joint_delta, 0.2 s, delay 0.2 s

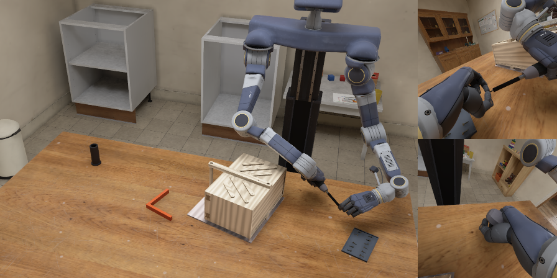R joints -6 49 -76 54 90 -86 -81, 297 81 60, -20 -19 -96, -77 63 3, 0, tips 35 63 103, 20 37 68, 5 36 68, -9 33 64, -22 31 61. L joints 77 23 -63 65 91 -78 -72, 445 226 73, 2 -61 -79, -72 54 -43, 0, tips 19 -39 106, 19 -51 108, 7 -44 65, -10 -42 57, -22 -41 52. Torso joints 652. Base. Camera 1864 80 1230, -81 -23 -53, -28 96 2

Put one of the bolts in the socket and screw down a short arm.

R505499499508497503501500t499501499i500508491m501508492r499510488l501508486 L500500500500500500500500t500496497i501503498r500500500l500501500 B500500500
